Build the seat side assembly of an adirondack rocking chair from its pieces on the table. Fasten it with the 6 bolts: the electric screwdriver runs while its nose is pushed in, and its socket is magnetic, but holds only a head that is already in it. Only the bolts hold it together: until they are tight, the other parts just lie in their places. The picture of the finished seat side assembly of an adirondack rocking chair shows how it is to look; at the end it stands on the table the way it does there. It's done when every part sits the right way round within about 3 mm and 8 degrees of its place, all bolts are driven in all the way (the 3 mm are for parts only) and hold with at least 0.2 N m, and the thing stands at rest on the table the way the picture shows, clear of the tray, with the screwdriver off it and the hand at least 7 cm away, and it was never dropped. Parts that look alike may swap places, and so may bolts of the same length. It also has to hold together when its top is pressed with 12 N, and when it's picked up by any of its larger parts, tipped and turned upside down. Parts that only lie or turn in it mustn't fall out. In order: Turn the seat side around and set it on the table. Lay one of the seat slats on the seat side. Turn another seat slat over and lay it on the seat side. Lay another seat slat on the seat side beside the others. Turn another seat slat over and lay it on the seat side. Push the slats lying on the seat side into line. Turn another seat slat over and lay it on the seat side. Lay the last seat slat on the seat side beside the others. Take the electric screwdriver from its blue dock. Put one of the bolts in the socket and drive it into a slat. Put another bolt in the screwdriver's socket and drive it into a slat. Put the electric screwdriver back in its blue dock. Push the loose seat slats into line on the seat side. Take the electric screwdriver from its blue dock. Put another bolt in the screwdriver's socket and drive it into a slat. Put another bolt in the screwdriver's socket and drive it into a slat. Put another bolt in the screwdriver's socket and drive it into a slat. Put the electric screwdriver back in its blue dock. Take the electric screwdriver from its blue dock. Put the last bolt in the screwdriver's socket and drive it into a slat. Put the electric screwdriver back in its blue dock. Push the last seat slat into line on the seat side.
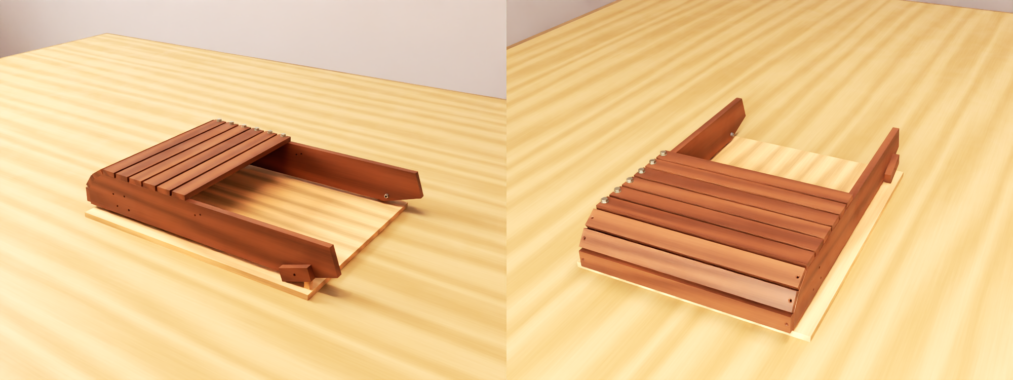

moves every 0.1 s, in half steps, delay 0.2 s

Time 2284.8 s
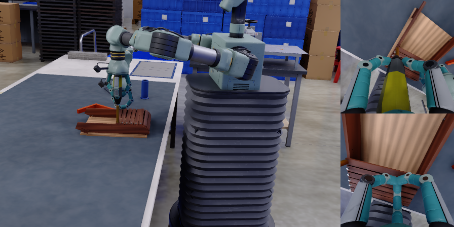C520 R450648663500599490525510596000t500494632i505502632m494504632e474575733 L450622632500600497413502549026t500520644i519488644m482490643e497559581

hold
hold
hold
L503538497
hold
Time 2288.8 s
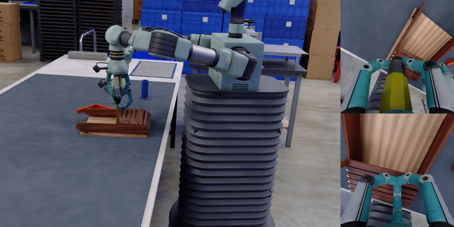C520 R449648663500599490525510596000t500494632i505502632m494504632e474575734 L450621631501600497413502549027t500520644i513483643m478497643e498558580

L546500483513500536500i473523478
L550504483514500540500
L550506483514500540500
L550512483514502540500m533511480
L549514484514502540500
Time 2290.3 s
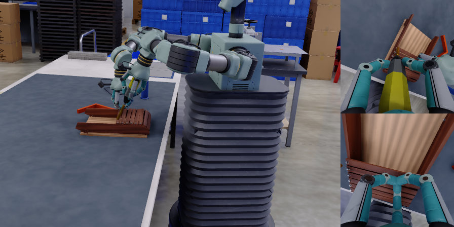C520 R449648663500599490525510596000t500494632i505502632m494504632e474575734 L460618627468594508418468547026t500520644i513483644m478497643e510561562

L452466521485500456500
L463472517488500466500i472522478m532511480
L478480510492500481500
L491488505495500491500
L498492501
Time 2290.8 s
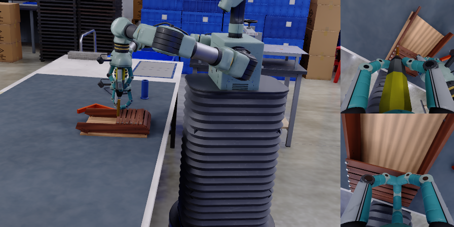C520 R449648663500599490525510596000t500494632i505502632m494504632e474575734 L451612631499600498413500549026t500520644i512483644m478497643e499553581

Li474523478
Lm533510480
hold
hold
hold
hold
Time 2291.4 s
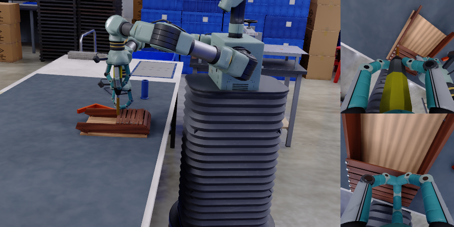C520 R449648663500599490525510596000t500494632i505502632m494504632e474575734 L450612631501600497413503549027t500520644i512482643m477498643e499552582

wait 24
Li474524478
hold
hold
hold
hold
hold
Lm534509480
hold
hold
hold
hold
hold
hold
hold
hold
hold
hold
hold
hold
hold
hold
hold
hold
Lt500477488
hold
hold
Lt500477487
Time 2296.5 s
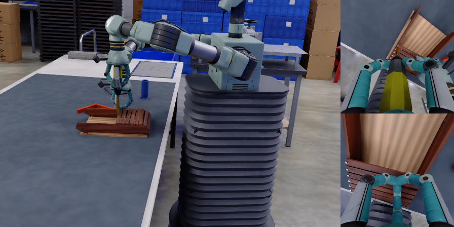C520 R449648663500599490525510596000t500494632i505502632m494504632e474575734 L450612631501600497413503549027t500520644i512483643m478498643e499552582

hold
Li474523478
hold
Lm533509480
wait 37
R503494503
R502486512
R503478523498496501500
R506468539494490502500
R510464554487480503500
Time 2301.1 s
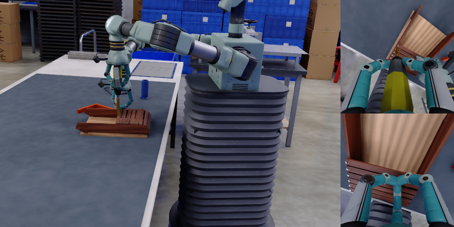C520 R449647663500599490525510596000t500494632i505502632m494504632e474574735 L450612631501600497413503549027t500520644i512483643m477498643e499552582

R514464566477466506500
R519472575466452509500
R522482578459438516500
R525492578452430521500
R526496577449428529500
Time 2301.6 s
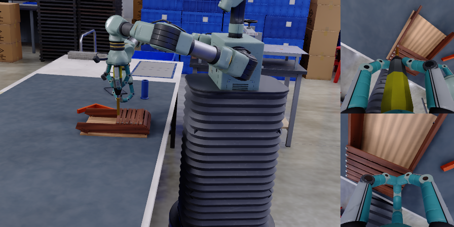C520 R451641674500597477505523597000t500494632i505502632m494504632e478574756 L450612631501600497413503549027t500520644i512483643m477498643e499552582

R528500575447428533500
R528500575447430540500
R526502574448432544500
R528502573448436550500
R527502565449442552500
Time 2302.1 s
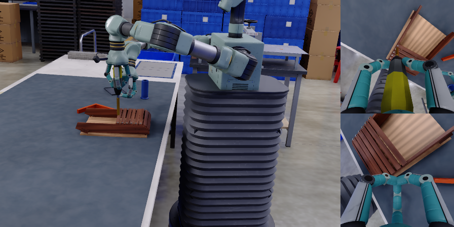C520 R456641688500584445454549574000t500494632i505502632m494504632e492587784 L450612631501600497413503549027t500520644i512483643m477498643e499552582

R527500558453450551500
R522500546461460544500
R518498535471472534500
R512498521480482524500
R509498511490490513500
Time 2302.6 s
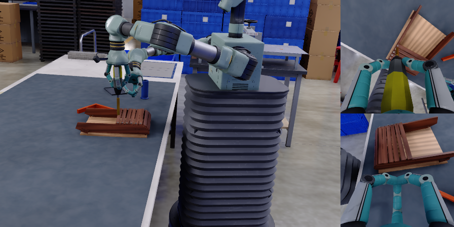C520 R461641700501562422418545536000t500494632i505502632m494504632e508598799 L450612631501600497413503549027t500520644i512483643m477498643e499552582

R505498503
hold
hold
hold
hold
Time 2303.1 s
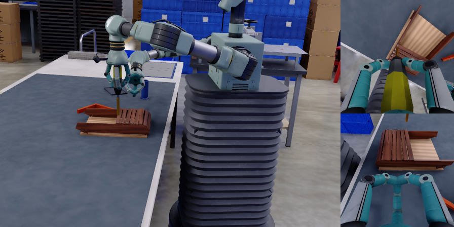C520 R461641702501557418413541528000t500494632i505502632m494504632e510599801 L450612631501600496413503549027t500520644i512483643m477498643e499552582

hold
hold
hold
hold
hold
hold
hold
hold
hold
hold
hold
hold
Li475524478
hold
hold
hold
hold
hold
hold
hold
hold
Li474523478
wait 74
R502492493 L506496498
R501486486 L512496498
R503478472503504495500 L522498498i475523479
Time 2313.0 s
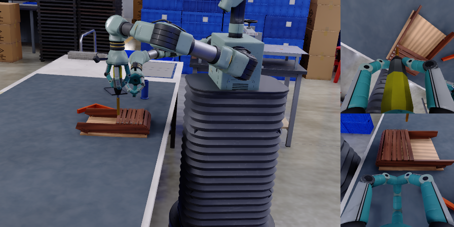C520 R461641702501557418413541528000t500494632i505502632m494504632e510599800 L450612631501600496413503549027t500520644i512483643m478498643e499552582

R507472458510508490500 L534502498
R513472443520518476500e451462465 L547504498
R518476434529528466500 L558504499503500500500t500476486
R523488427539540456500 L565504501
R526500425546550452500 L568506501
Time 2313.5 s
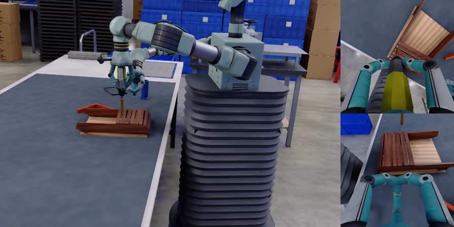C520 R463637694501564423420547537000t500494632i505502632m494504632e504594796 L456613631501600496413503549027t500520644i512483643m478498643e501553578

R528508423551560451500 L570508500
R529512425553566452500 L571508499
R530514426554570456500 L567506500
R532516428553574460500 L560506498
R530516429553576467500 L547506498
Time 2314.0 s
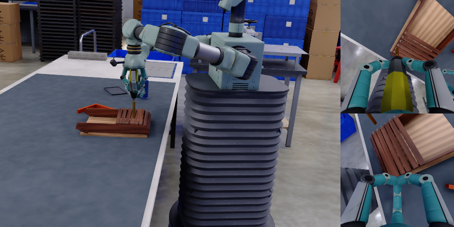C520 R468639680501585447458548577000t500494632i505502632m494504632e487583778 L469615632501600497413502549026t500520644i512483643m478498643e504554572

R529516428553578473500 L536504499
R526516433548572479500 L524500501501500502500
R523522443541562484500
R520526458531548490500
R515530475522532495500
